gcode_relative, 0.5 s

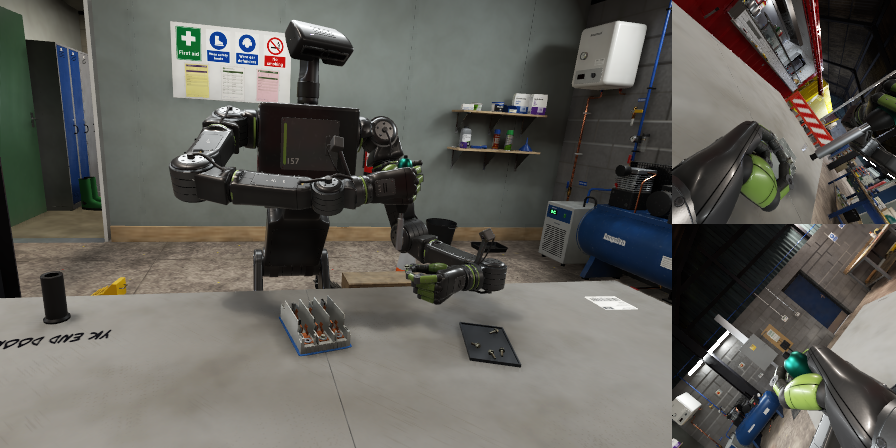R 397 198 338, -67 74 10, 74 65 16, 0, tips 35 63 103, 20 38 68, 6 37 68, -9 32 64, -21 31 61. L 454 170 122, -47 -88 1, -88 47 4, 0, tips 18 -40 106, 19 -53 108, 7 -45 63, -10 -43 56, -22 -42 51. Base. Camera 1237 -176 441, -94 22 -25, 21 98 6

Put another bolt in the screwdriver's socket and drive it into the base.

T1 G91 G1 X0.0 Y-0.3 Z0.0
T2 G91 G1 X-13.4 Y-21.0 Z22.3 A-2.6 B-0.6 C-1.5 S0.0
